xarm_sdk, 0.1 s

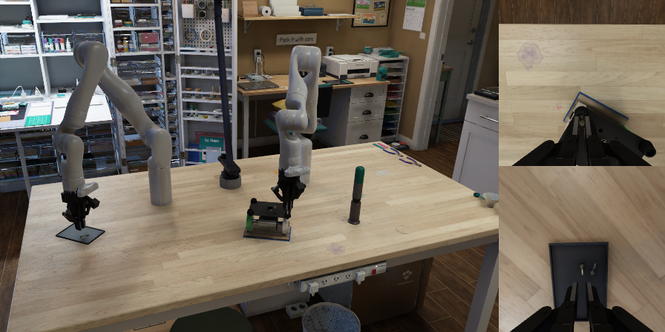R 233 -657 53, 0 0 -100, 73 -69 0, 11. L 513 48 150, 1 0 -100, 1 -100 0, 6. Camera 1773 -578 891, -86 33 -39, 35 94 1
right.set_servo_cartesian([232.9, -656.5, 53.0, 179.9, 0.2, 46.8])
right.set_gripper_position(110)
left.set_servo_cartesian([512.9, 47.6, 150.4, -179.9, -0.5, 0.3])
left.set_gripper_position(60)

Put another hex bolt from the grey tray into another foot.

left.set_servo_cartesian([513.0, 47.6, 147.8, -179.9, -0.5, 0.3])
left.set_gripper_position(2)
